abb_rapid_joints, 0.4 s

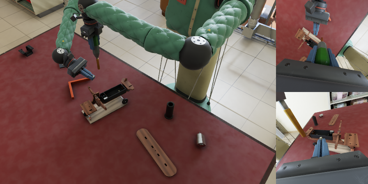R joints 56 57 -72 98 -37 62 -90, 716 -205 150, -20 92 -33, 98 21 0, 3. L joints 94 10 -87 99 -87 93 11, 667 -200 337, 0 0 -100, -98 -21 0, 33. Torso joints 700. Camera 1254 582 1057, -51 -44 -74, -65 76 0
T_ROB_R: MoveAbsJ [56.0,57.1,-72.4,97.7,-37.0,61.5,-90.3], vmax, fine, tool0;
T_ROB_R: g_MoveTo 2.7;
T_ROB_L: MoveAbsJ [93.6,10.2,-87.1,99.1,-86.5,92.5,11.0], vmax, fine, tool0;
T_ROB_L: g_MoveTo 33.3;
Set_torso [699.5];

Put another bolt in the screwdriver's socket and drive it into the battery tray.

T_ROB_R: MoveAbsJ [49.4,61.3,-69.1,97.5,-26.3,65.3,-99.6], vmax, fine, tool0;
T_ROB_R: g_MoveTo 0.3;
T_ROB_L: MoveAbsJ [93.3,5.8,-87.5,94.0,-87.2,92.0,10.3], vmax, fine, tool0;
T_ROB_L: g_MoveTo 19.8;
Set_torso [701.4];
